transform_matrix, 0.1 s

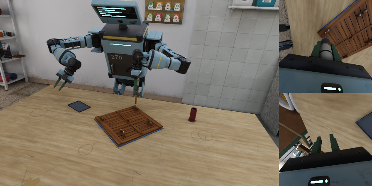R 492 -352 135, 46 -45 -77, -24 77 -59, 28. L 408 201 192, 0 0 -100, 100 -1 0, 31. Base. Camera 1493 474 646, -89 -20 -41, -24 97 4
right matrix: -0.858 -0.238 0.456 0.492 -0.453 0.770 -0.450 -0.352 -0.244 -0.592 -0.768 0.135; gripper: 0.028
left matrix: 0.011 1.000 0.001 0.408 1.000 -0.011 -0.003 0.201 -0.003 0.001 -1.000 0.192; gripper: 0.031
base: 0.000 0.000 0.000

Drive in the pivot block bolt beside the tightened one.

left matrix: 0.010 1.000 0.001 0.408 1.000 -0.010 -0.003 0.201 -0.003 0.001 -1.000 0.192; gripper: 0.000
